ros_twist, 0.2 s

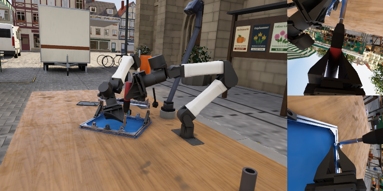R 333 154 56, 1 80 -61, 34 57 75, 13. L 341 203 190, 89 -29 -35, 29 95 -6, 31. Camera 655 1112 408, -39 -90 -21, -92 39 5

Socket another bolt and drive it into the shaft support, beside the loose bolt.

right_twist: {linear: {x: 0.000, y: 0.000, z: 0.000}, angular: {x: 0.00, y: 0.00, z: 0.00}}
right_gripper: {position: 0.013}
left_twist: {linear: {x: -0.001, y: 0.000, z: -0.008}, angular: {x: 0.00, y: 0.02, z: 0.00}}
left_gripper: {position: 0.021}
